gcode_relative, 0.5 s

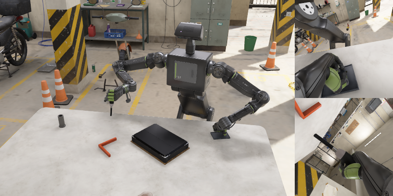R 520 -399 296, 57 -82 2, 82 57 -1, 0, tips 35 63 103, 20 37 69, 5 35 69, -9 31 64, -22 32 60. L 163 315 5, -25 17 -95, 75 66 -8, 2, tips 17 -35 106, 18 -59 108, 7 -44 74, -9 -40 66, -21 -39 59. Base. Camera 1828 588 1147, -79 -40 -47, -45 89 -1

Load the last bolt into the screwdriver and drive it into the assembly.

T1 M100 (ring) -1.0 -0.8 -0.4
T2 G91 G1 X-0.5 Y0.2 Z-5.6 A0.0 B0.0 C-0.8 S0.0
T2 M100 (thumb) 0.3 -2.3 0.6
T2 M100 (index) -0.1 4.4 0.1
